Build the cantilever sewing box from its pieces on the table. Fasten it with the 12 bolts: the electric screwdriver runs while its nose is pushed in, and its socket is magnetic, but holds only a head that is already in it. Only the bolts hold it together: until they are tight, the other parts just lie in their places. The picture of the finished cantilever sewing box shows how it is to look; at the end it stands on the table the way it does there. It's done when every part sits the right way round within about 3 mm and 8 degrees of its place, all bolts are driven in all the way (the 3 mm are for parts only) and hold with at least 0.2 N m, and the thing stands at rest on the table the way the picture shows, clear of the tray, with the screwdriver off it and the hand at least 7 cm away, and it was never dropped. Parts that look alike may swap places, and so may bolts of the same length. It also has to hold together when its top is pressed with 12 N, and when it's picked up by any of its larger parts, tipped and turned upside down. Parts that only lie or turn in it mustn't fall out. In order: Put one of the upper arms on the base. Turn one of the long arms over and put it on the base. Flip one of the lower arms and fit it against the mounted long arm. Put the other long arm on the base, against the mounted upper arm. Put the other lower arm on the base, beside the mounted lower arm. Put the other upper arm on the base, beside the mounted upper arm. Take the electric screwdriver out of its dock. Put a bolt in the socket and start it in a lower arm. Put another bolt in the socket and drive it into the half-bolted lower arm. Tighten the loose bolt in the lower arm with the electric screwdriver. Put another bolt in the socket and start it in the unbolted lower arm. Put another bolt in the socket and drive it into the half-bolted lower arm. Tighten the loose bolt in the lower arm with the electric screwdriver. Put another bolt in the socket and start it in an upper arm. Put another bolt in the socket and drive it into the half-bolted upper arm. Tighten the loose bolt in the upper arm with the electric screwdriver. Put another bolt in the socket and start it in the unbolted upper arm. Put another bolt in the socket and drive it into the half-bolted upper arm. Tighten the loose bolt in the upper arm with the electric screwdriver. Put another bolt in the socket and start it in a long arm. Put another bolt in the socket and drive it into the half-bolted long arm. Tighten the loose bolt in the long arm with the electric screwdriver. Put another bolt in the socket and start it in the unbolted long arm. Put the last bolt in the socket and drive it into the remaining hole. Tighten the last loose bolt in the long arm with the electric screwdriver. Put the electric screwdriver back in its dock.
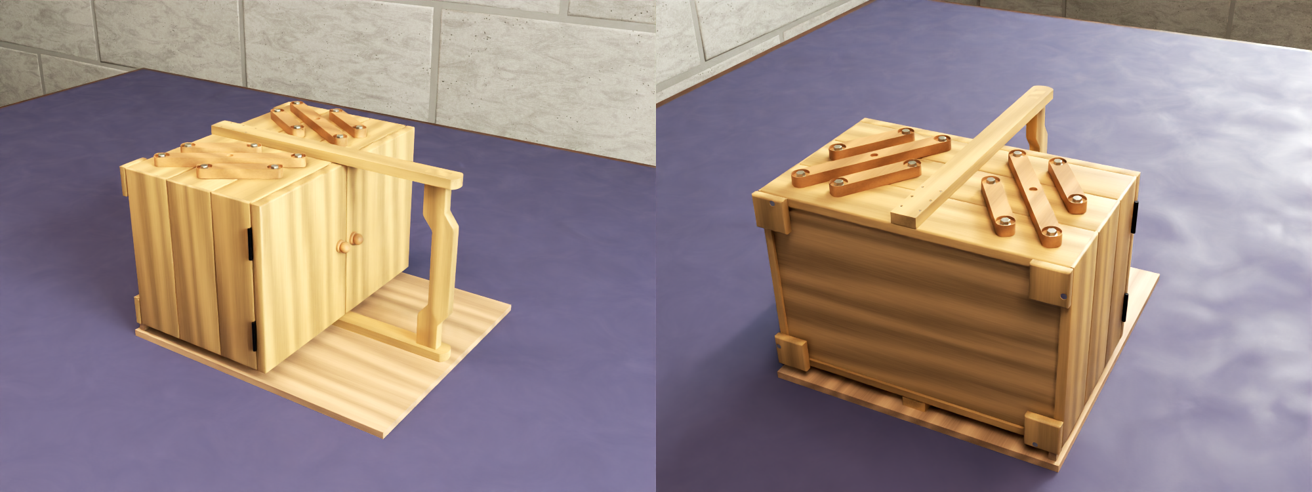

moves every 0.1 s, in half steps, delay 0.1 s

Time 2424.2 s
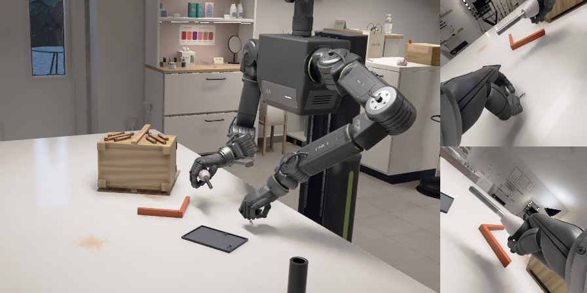C515 R486643655458586472422450462000t513538602i517547604m505528597r489539603l477539591e523628752 L528655622497597522599499515003t515472591i515449592m506464562r492466555l482467550e604566586

Rl500499500
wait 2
L501500504499498501500
L500500506
L500504508
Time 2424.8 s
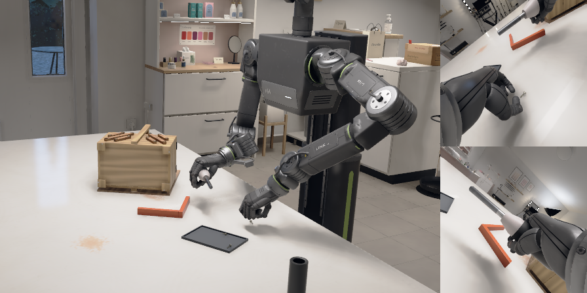C515 R486643655458586472422450462000t513538602i517547604m505528597r489539603l476540591e523628752 L528655622497597522599500516003t515472591i515449592m506464562r492466555l482467550e604567586

L498506510500498500500
L497508511
L497506511499498501500
L500506511
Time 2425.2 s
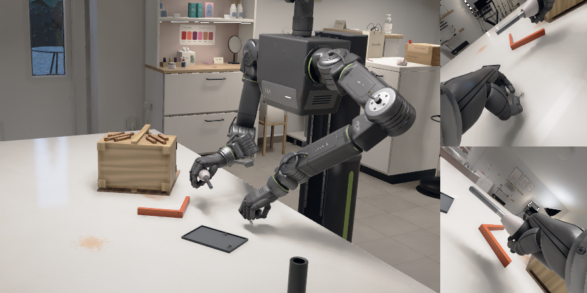C515 R486643655458586472422450462000t513538602i517547604m505528597r489539603l476540591e523628752 L527656624496598522599500517003t515472591i515449592m506464562r492466555l482467550e603568586

L498504510499498501500
L500506508
L500508506
L500510503
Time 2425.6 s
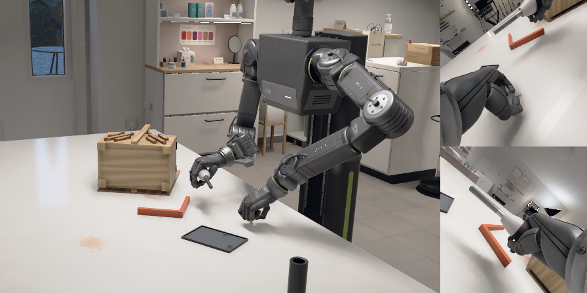C515 R486643655458586472422450462000t513538602i517547604m505528597r489539603l476540591e523628752 L527657625496598521598501518003t515472591i515449592m506464562r492466555l482467550e602569586

L501510501
L501508501
L501506501
L501504501
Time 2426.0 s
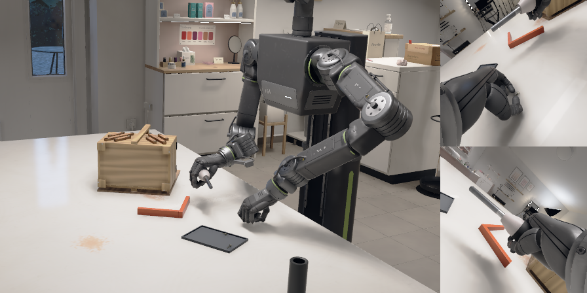C515 R486643655458586472422450462000t513538602i517547604m505528597r489539603l476540591e523628752 L527659625496598521598501518003t515472591i515449592m506464562r492466555l482467550e602570587

L500504503
hold
L500502503
hold
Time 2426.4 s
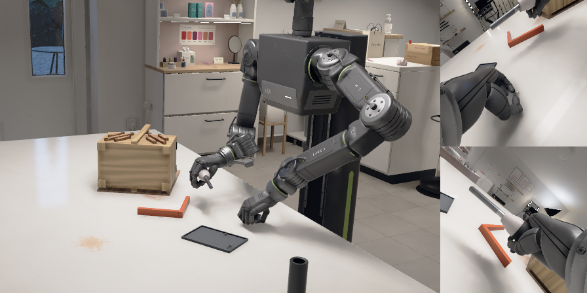C515 R486643655458586472422450462000t513538602i517547604m505528597r489539603l476540591e523628752 L527660625496598521598500518002t514472590i515449592m506464562r492466555l482467550e601571587

L501502501t499500500
L500498503
hold
Li500499500
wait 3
L501500501
L501502501i500501500
L501504501t500499500
Rl500499500 Lt501497499i501504499r500500499
Lt501494498i501506497m500500498r500500497l500500498
Lm500500497
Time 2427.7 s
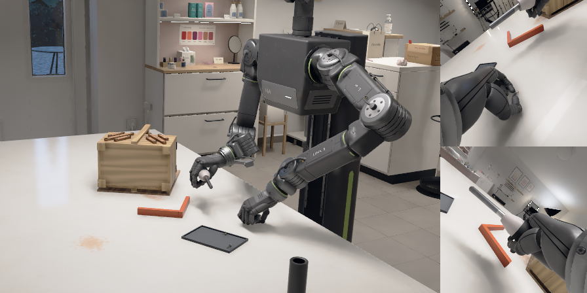C515 R486643655458586472422450462000t513538602i517547604m505528597r489539603l476540591e523628752 L527660625496598521598501518000t515469589i516452591m506464561r492466554l482467549e601571587

Lt500496499l501500498
Rl501498499 Lt499503502i499497502m500500502r500500502l500500502
Li499498502
Lt500500501i500501501m500499501r500500501l500500501
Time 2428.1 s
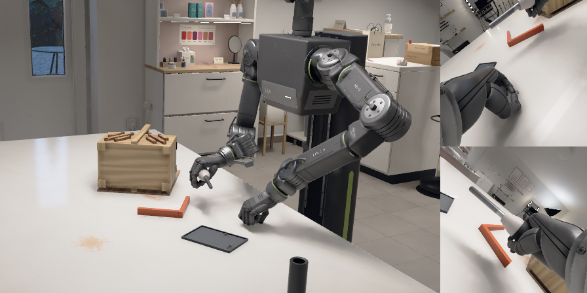C515 R486643655458586472422450462000t513538602i517547604m505528597r489539603l476540591e523628752 L527660625496598521598501518000t515467589i516453590m506464561r492466554l482467550e601571587

Lt500498499i500504499m500500498r500500498l500500498
Lt500496498i501505498m500500497
Lt500496499m500500497r500500498l501500498
Lt500498500i500502500m500500497r500500498l501500498
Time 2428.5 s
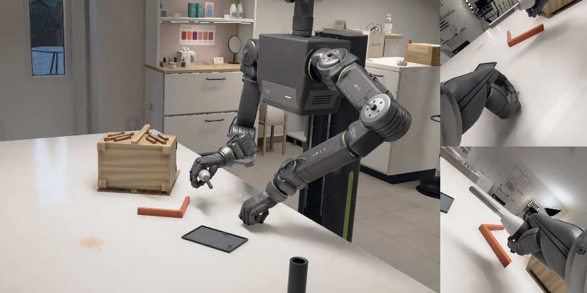C515 R486643655458586472422450462000t513538602i517547604m505528597r489539603l476540591e523628752 L527660625496598521598501518000t515467589i516455590m506464559r492466553l482467548e601571587

Lt500497499i500503499r500500498
Li501504498m500500497r500500498l500500498
Lt501496499r499500498l500500498
Rl500499500 Lm500500498r499500498
Lm500499498r500500498l500499499
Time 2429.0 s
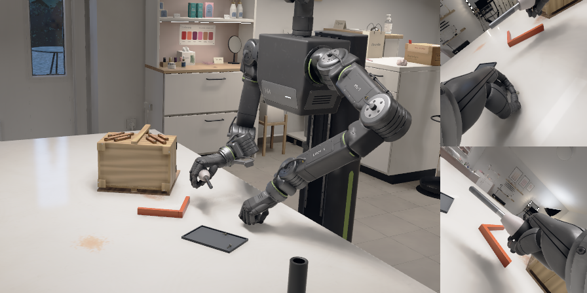C515 R486643655458586472422450462000t513538602i517547604m505528597r489539603l476540591e523628752 L527660625496598521598501518000t515466589i516455590m506464555r492466550l483467545e601571587

L500498503r500499498l500499499
L500492503
Rt498512495 L500488503m500499499l500499499
L501484504r500499499
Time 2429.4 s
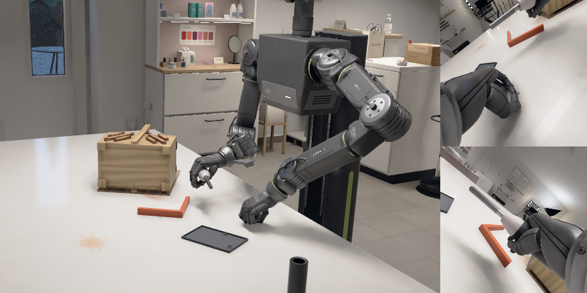C515 R486643655458586472422450462000t513538602i517547604m505528597r489539603l476540591e523628752 L527660625496598521598501518000t515466589i516455591m506462553r492465548l482466544e601571587

L503482503t500496498i500505498
L503482503r500499499l500499499
Rl501498499 L501486501
hold
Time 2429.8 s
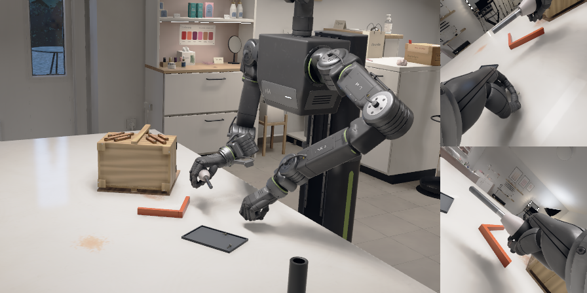C515 R486643655458586472422450462000t513539602i517547604m505528597r489539603l476540591e523628752 L527657625496598521598501518000t515466590i516456591m506462553r492464547l482465543e602569587

hold
hold
hold
Rl500499500
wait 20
Rl501498499 L499496501
R503496500500500503500 L494492500
R503496497498500507500 L487486495
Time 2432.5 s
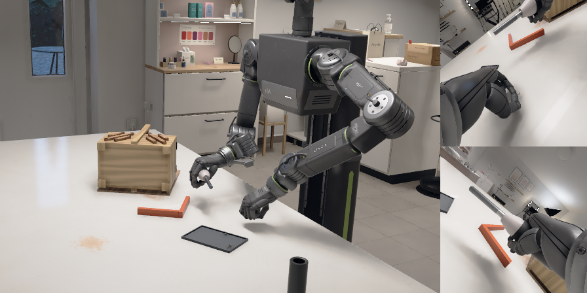C515 R486643655458586472422450462000t513539602i517547604m505528597r489539603l476540591e523628751 L527656625496598521598501518000t515466590i516456591m506462553r492464547l482465542e602569586

R504496496497502511500 L480480491
R504496493495502515500l500499500 L471472486
R506496492494502520500 L459466483
R506496489494504522500 L450458479
